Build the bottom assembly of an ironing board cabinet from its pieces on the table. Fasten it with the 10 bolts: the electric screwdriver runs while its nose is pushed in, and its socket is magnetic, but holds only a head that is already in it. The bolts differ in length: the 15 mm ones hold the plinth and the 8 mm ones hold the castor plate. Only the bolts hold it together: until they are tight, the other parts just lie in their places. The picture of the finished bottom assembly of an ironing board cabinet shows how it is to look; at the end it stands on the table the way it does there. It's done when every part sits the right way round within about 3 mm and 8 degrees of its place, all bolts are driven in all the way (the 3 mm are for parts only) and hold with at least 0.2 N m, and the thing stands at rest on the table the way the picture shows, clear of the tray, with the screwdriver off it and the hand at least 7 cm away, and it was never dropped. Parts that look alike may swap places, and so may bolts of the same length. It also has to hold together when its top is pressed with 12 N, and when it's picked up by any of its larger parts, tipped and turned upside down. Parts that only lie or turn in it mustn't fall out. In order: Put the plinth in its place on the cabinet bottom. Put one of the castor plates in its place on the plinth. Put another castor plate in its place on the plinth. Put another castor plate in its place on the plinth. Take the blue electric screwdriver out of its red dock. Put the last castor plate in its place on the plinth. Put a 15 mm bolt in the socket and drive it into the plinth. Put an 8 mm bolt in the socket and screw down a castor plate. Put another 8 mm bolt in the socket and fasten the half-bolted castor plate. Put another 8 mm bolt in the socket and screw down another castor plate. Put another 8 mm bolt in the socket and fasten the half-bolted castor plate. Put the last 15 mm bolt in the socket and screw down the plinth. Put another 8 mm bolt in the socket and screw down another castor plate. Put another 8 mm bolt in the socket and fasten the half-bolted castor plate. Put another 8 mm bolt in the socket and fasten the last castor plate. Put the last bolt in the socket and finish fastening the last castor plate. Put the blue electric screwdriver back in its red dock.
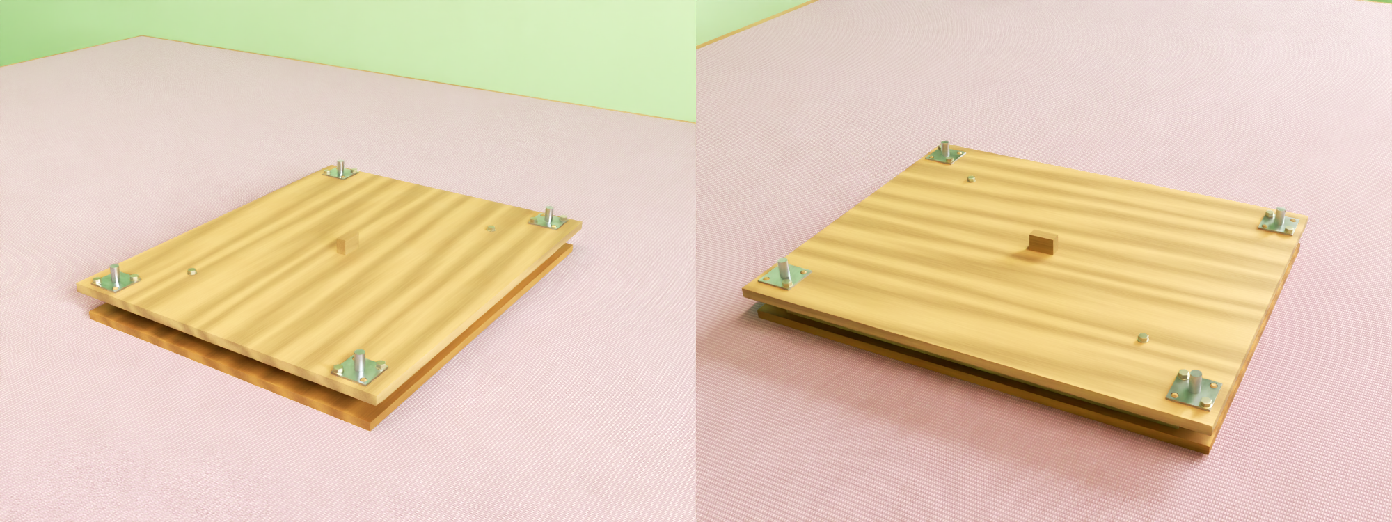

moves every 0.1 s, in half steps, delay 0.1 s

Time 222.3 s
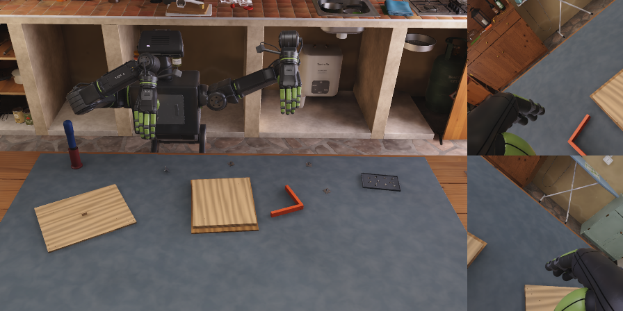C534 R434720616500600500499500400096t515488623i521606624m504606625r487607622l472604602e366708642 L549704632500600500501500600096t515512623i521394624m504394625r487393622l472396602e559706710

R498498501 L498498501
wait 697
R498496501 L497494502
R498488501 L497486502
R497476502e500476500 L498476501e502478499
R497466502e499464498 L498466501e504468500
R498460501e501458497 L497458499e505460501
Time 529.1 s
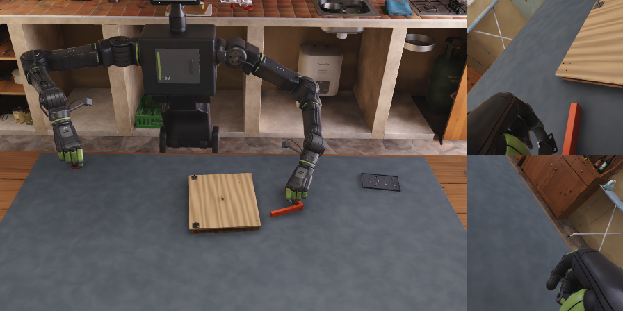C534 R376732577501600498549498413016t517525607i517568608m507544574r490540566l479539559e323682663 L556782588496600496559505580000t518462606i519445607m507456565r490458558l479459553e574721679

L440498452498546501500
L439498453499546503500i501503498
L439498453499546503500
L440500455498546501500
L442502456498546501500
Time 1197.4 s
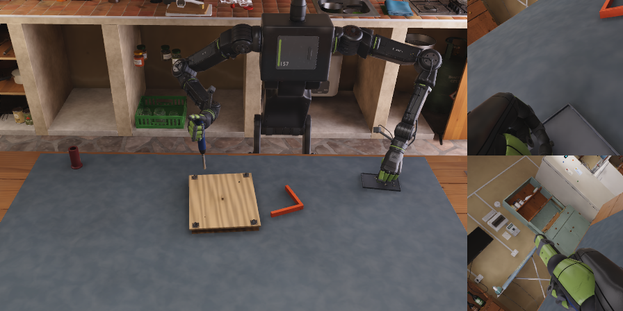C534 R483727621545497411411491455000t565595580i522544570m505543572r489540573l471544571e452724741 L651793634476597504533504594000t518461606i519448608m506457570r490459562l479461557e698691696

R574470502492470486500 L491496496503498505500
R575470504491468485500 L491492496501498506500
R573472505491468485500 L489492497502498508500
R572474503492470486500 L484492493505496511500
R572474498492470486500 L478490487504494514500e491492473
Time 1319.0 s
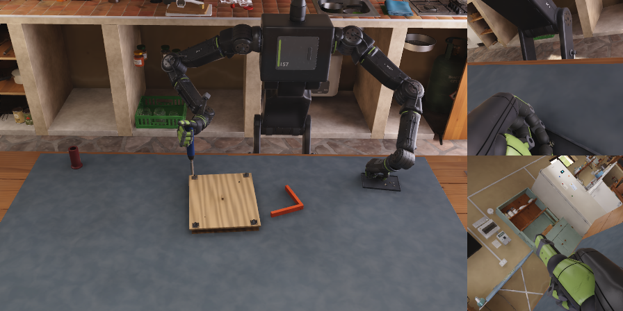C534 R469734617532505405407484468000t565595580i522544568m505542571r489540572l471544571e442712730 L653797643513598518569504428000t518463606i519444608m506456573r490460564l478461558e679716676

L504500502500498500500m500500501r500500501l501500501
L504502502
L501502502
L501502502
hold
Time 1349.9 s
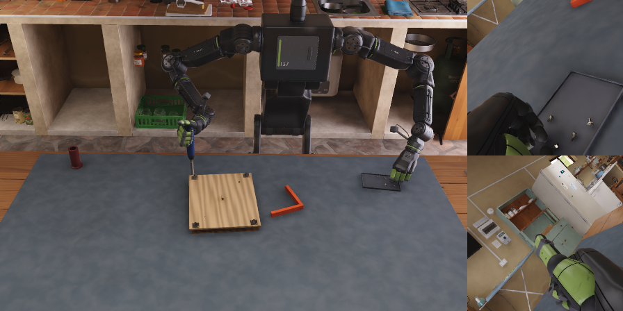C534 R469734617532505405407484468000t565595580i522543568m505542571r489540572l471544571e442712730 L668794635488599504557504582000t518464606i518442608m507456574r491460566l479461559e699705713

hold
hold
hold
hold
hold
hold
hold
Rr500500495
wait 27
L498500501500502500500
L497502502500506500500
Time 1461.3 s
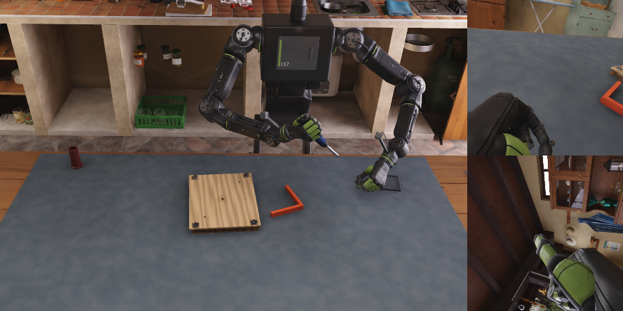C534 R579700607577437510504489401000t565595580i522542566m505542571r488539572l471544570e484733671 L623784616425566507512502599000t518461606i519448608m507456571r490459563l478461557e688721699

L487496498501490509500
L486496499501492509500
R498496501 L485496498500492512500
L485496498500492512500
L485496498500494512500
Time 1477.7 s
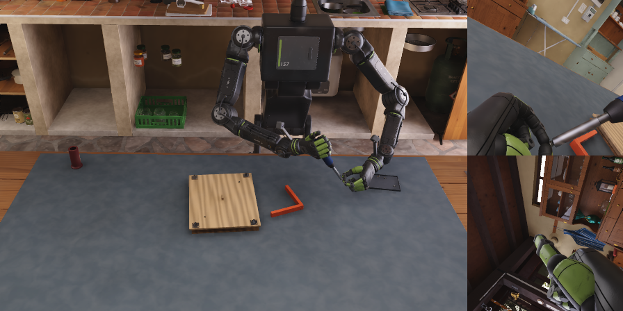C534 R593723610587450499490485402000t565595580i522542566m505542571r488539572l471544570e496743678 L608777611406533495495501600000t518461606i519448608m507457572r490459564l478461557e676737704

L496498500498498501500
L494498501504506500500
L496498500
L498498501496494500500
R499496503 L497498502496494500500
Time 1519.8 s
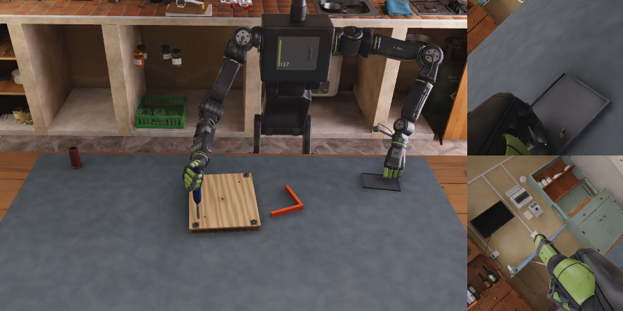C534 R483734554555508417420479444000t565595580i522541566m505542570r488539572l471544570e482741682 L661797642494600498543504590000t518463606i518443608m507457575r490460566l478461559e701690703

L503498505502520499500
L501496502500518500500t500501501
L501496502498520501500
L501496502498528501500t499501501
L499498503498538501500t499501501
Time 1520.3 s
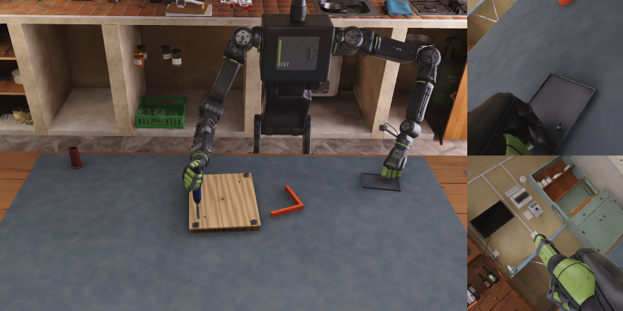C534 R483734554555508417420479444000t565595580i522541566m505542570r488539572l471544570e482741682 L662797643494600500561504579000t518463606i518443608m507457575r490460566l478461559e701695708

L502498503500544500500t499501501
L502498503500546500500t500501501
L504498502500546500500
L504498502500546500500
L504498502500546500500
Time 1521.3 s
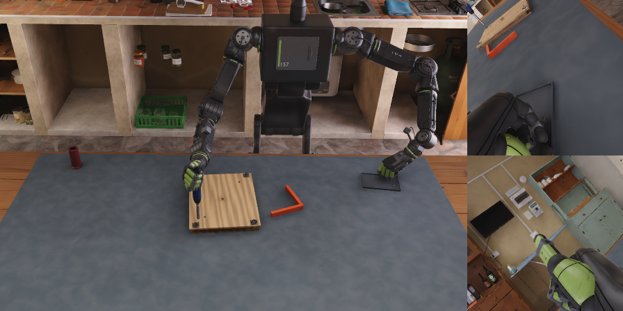C534 R483734554555508417420479444000t565595580i522541566m505542570r488539572l471544570e482741682 L664797644495600504598504518000t517463607i518443608m507457575r490460566l478461559e697703700

Lt500501501
L498496501
L498494501503500501500
L499490498504500500500t500501500
L500488496507500500500t500500499
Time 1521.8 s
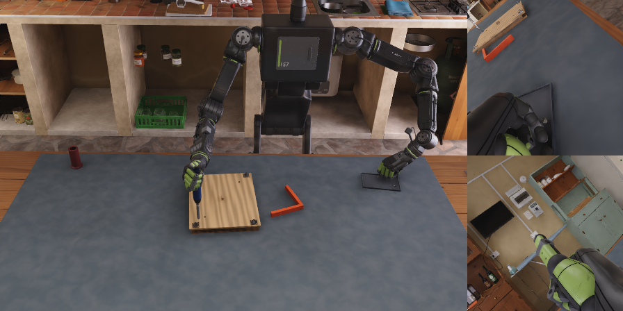C534 R483734554555508417420479444000t565595580i522541566m505542570r488539572l471544570e482741682 L664796644495600505599504517000t517464607i518443608m507457575r490460566l478461559e697703700

L499488494511500503500t500499499
L499488491514500503500
L499490491513500502500
L500492493513500502500
L500496496510500501500
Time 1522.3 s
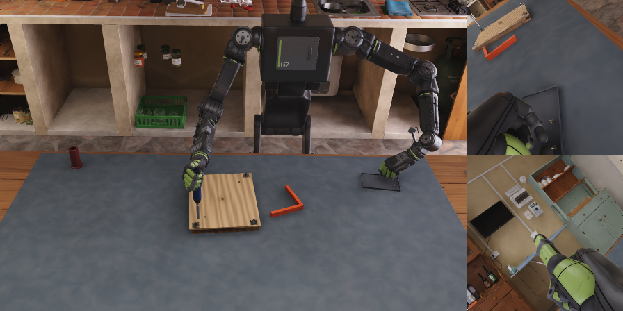C534 R483734554555508417420479444000t565595580i522541566m505542570r488539572l471544570e482741682 L664794642493598516598504517000t517464606i518443608m507457575r490460566l478461559e695705695

hold
hold
L498496501500500500500
hold
hold
L501498502
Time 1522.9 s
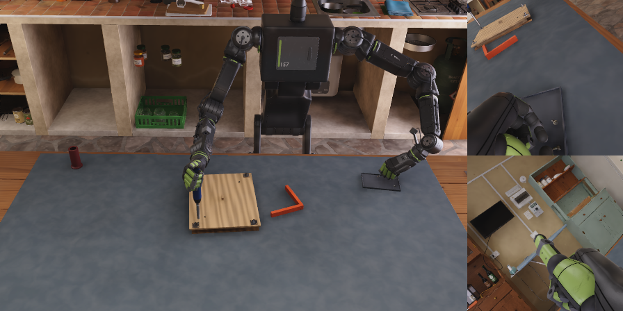C534 R483734554555508417420479444000t565595580i522541566m505542570r488539572l471544570e482741682 L664793641493598520598504517000t517464606i518443608m507457575r490460566l478461559e694706694

hold
L499498503
hold
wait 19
Le496514505
Le495524510
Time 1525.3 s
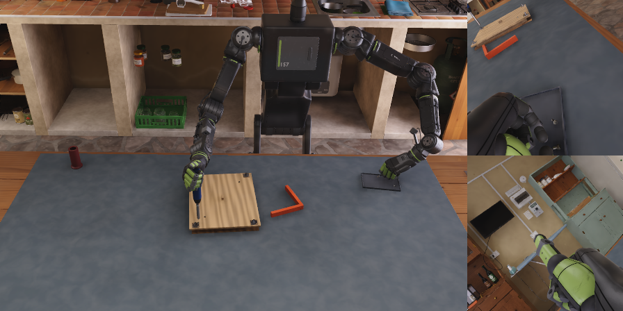C534 R483734554555508417420479444000t565595580i522541566m505542570r488539572l471544570e482740682 L664793641493598519598504517000t517464606i518443608m507457575r490460566l478461559e694707694

Le493526511
Le492526510
Le490528511
Le490530511
L498498501e488530512
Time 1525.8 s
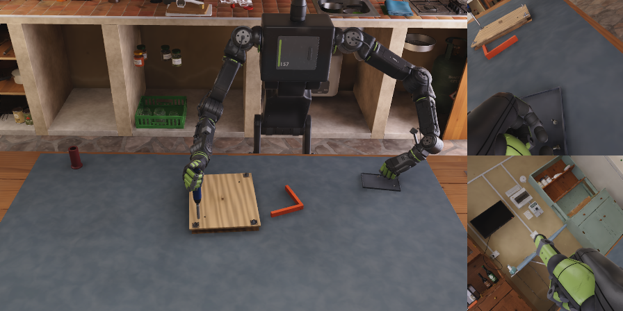C534 R483734554555508417420479444000t565595580i522541566m505542570r488539572l471544570e482740682 L664793641493598520598504517000t517464606i518443608m507457575r490460566l478461559e692714698

Le487532510
Le485532509
Le482534509
Le479534508
hold
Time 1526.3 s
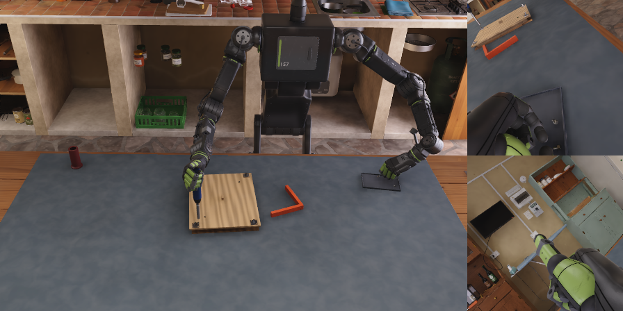C534 R483734554555508417420479444000t565595580i522541566m505542570r488539572l471544570e482740682 L664793641493598520598504517000t517464606i518443608m507457575r490460566l478461559e688722702

hold
hold
hold
hold
L499498503
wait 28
L499498503500504500500
L498500504500510500500
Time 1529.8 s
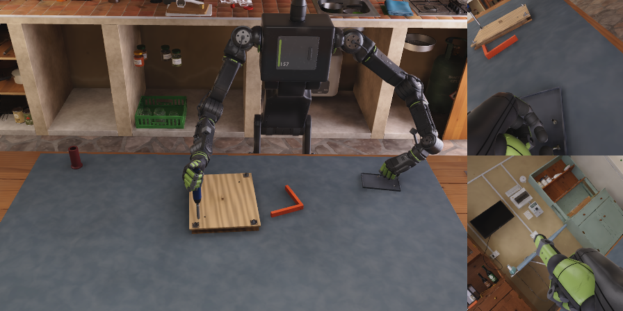C534 R483734554555508417420479444000t565595580i522541566m505542570r488539572l471544570e482740682 L664794641493598520599504516000t517464606i518443608m507457575r490460566l478461559e687723702

L498502504500518500500
L497504507500526500500
L497506507502526499500
L496506505502520499500
L498506504500512500500
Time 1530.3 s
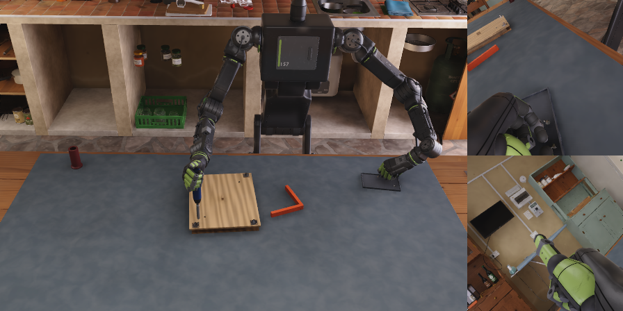C534 R483734554555508417420479444000t565595580i522541566m505542570r488539572l471544570e482740682 L664795642497598522600504497000t517464606i518443608m507457575r490460566l478461559e685724696

L498506504500506500500
L499508503500502500500
L501508502
hold
L498502501
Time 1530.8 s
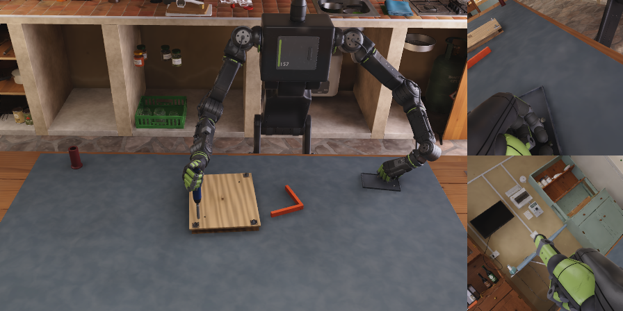C534 R483734554555508417420479444000t565595580i522541566m505542570r488539572l471544570e482740682 L664798642498598522600504494000t518463606i518443608m507457575r490460566l478461559e683725695

hold
hold
hold
hold
Lt499501501
hold
hold
hold
Lt499501502
hold
hold
hold
Lt499502501
hold
hold
hold
hold
Lt498502502
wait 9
Lt499497501i500505500
Lt500496500
L499502503t500496500i501505500
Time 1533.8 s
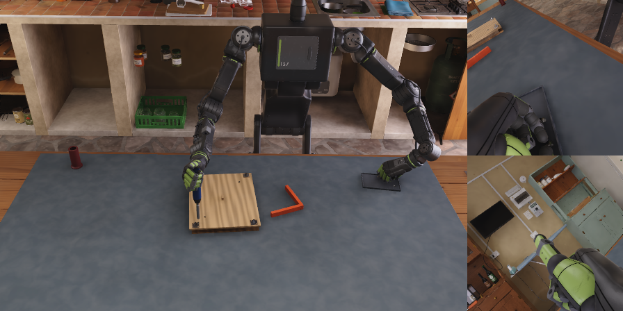C534 R483734554555508417420479444000t565595580i522541566m505542570r488539572l471544570e482740682 L663797642498598522600504494000t517462606i519445608m507457575r490460566l478461559e683725695

Lt500497500
Lt500501500i500501499
Lm500500499r500500499
Lm500500498l501500499
Li500501499
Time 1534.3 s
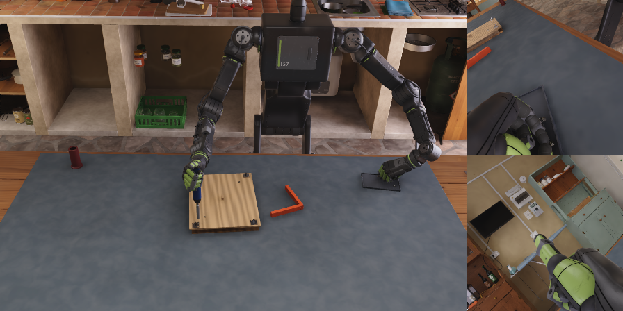C534 R483734554555508417420479444000t565595580i522541566m505542570r488539572l471544570e482740682 L663798642498598521600504494000t518461606i519447608m507457574r490460565l478461559e683726695

Lr500499499
Li500501500l500500499
Lt500499500
Lm500500499
hold
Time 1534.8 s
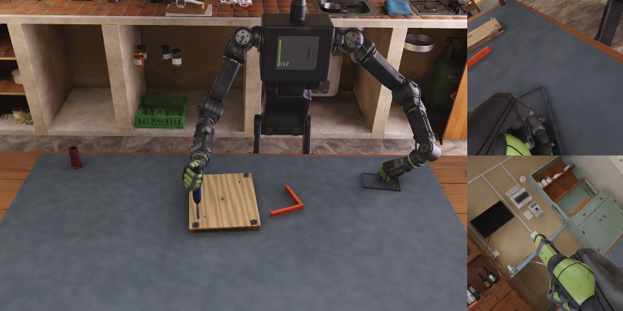C534 R483734554555508417420479444000t565595580i522541566m505542570r488539572l471544570e482740682 L663798642498598522600504494000t518461606i519448608m507457573r491459564l479461558e683726695

hold
hold
hold
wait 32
L499498503t500499500
L499494503t500501500i500499500
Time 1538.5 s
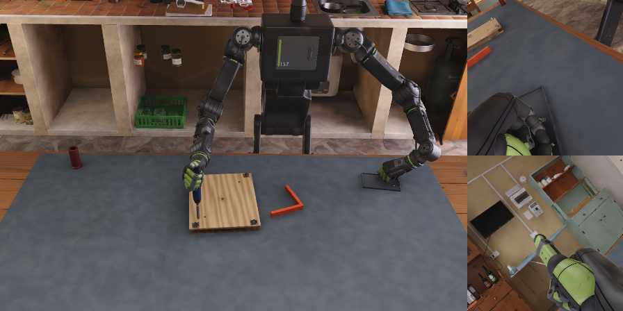C534 R483734554555508417420479444000t565595580i522541566m505542570r488539572l471544570e482740682 L663798642498598522600504494000t518461606i519448608m507457572r491459564l479461558e683725695

Lt500503500i500497500
Lt500502500i499495500m500500501r500500501l500500501
L499498503500498500500m500500502
L502498503500494500500r500500501l500500501
L502498503500492500500m499500501l500500501
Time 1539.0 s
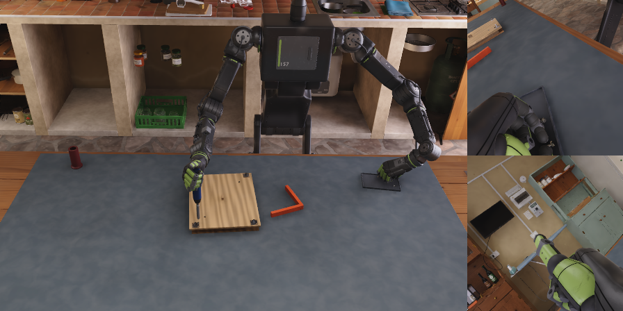C534 R483734554555508417420479444000t565595580i522541566m505542570r488539572l471544570e482740682 L663797642497598522600504495000t517463606i518443608m507457573r491459565l479461559e684725696

L502500503500492500500r500500501
L499502503
L499502503
Lt500501501
hold
hold
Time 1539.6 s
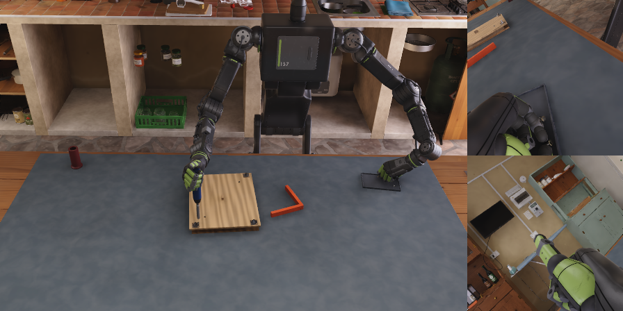C534 R483734554555508417420479444000t565595580i522541566m505542570r488539572l471544570e482740682 L664798642497598522600504499000t518463606i518443608m506457574r491459566l479461559e684725697

Lt500501502
hold
hold
hold
Lt500502502
hold
hold
hold
Lt499502502
hold
hold
hold
hold
hold
Lt499503502
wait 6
Lt499499501i500503500
Lt500496500i501505500
Li501505500
Lt500497500i500504499
Lt500500501i500501500
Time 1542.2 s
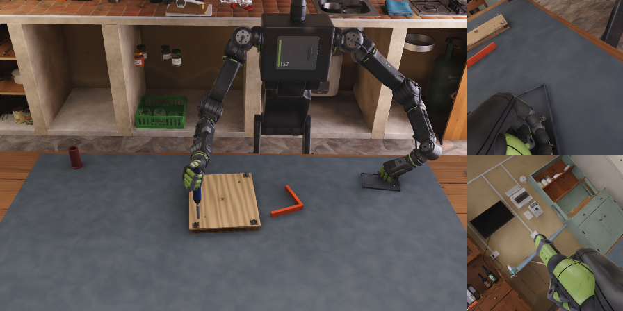C534 R483734554555508417420479444000t565595580i522541566m505542570r488539572l471544570e482740682 L664798642497598522600504499000t518460606i519447608m506457574r491459566l479461559e684725697

Lt500501500i500501499r499500499
Lm500500499l500500499
hold
Lr500500499
Li500501500m500500499
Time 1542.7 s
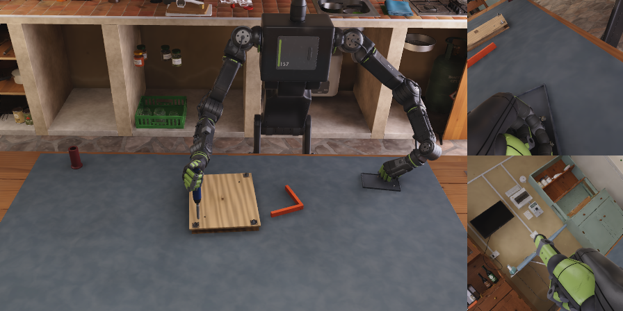C534 R483734554555508417420479444000t565595580i522541566m505542570r488539572l471544570e482740682 L664798642497598522600504499000t518461605i519447608m506457573r490459565l478461559e684725697

hold
Ll501500499
hold
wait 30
L499500503
L499498503
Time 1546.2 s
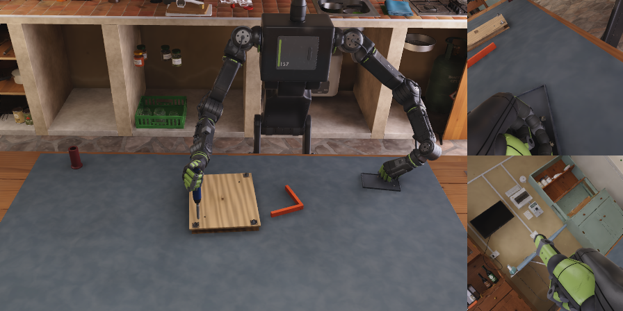C534 R483734554555508417420479444000t565595580i522541566m505542570r488539572l471544570e482740682 L664798642496598522600504499000t518461606i519448608m506457572r490459564l479461558e684725697

L499496503t500502500i500498500
Lt500503500i500497500
L499496503t500501500i499495500m500500501
L499496503498502501500r500500501l500500501
Lm500500502
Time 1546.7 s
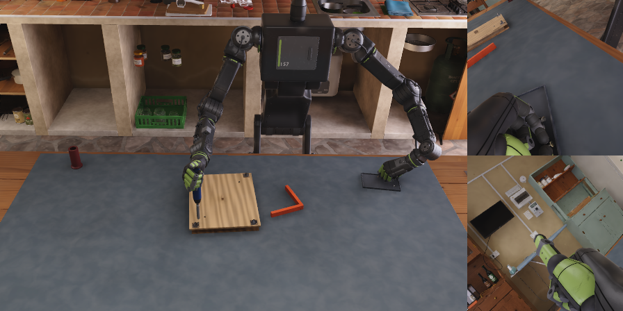C534 R483734554555508417420479444000t565595580i522541566m505542570r488539572l471544570e482740682 L664797643497598522600504499000t518463606i519444608m506457572r490459564l479461558e684725697

L500500504500504500500t500500501r500500501l500500501
Lt500501501r500500501l500500501
L499500503
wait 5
Lt499502501
hold
hold
hold
hold
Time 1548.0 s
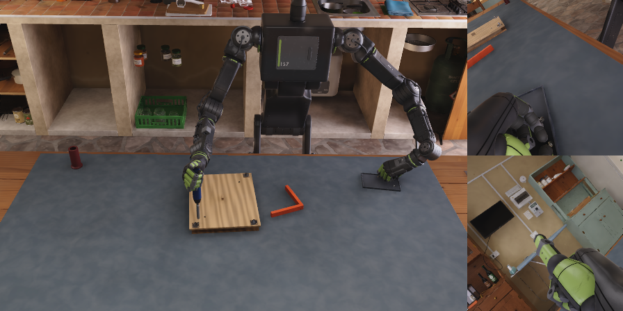C534 R483734554555508417420479444000t565595580i522541566m505542570r488539572l471544570e482740682 L664797643497598522600504497000t518463606i518442608m506457574r490460566l479461559e684725697

hold
hold
hold
hold
Lt499502502
hold
hold
L501502502
hold
Lt499503502
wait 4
Lt499504502
hold
hold
Lt499497501i500505500
Lt500496500i501505500
Li501505500
Lt500497500i501504499
Lt500501500i500501499
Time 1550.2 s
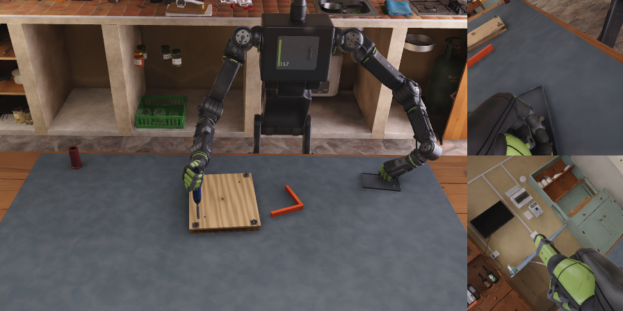C534 R483734554555508417420479444000t565595580i522541566m505542570r488539572l471544570e482740682 L664798643497598521600504497000t518460606i519447608m506457574r490460566l479461559e684725696

Lm500500499r500500499l500500499
hold
Lm500500498
Lr500500499
Ll501500499
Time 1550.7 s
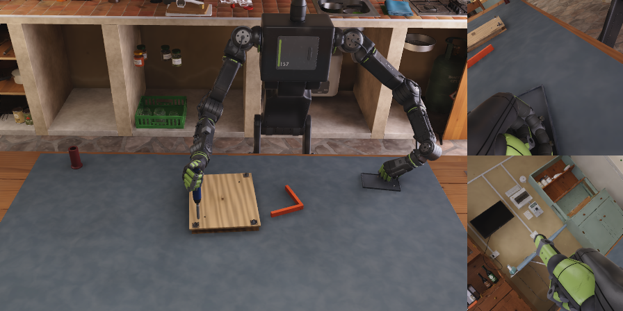C534 R483734554555508417420479444000t565595580i522541566m505542570r488539572l471544570e482740682 L664798643497598521600504497000t518461606i519447607m506457572r490460564l479461558e684725696

hold
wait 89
Lt500499500i500501500r500500499
Lm500500499l500500499
Lr500500499
Lm500500498r500499499
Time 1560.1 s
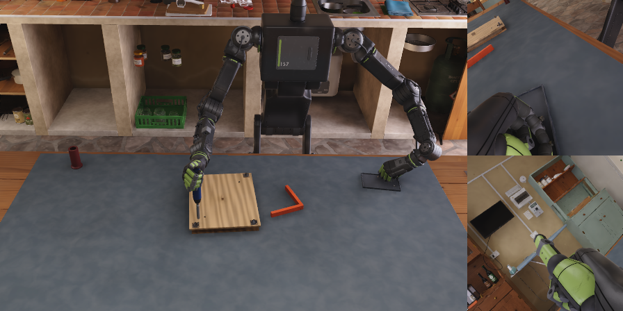C534 R483734554555508417420479444000t565595580i522541566m505542570r488539572l471544570e482740682 L664798643497598522600504497000t518461606i519447608m506457571r490460563l479461557e684725696

hold
L499498503
L499496503r500500499
L499492503l500499499
L499490503
L499490503
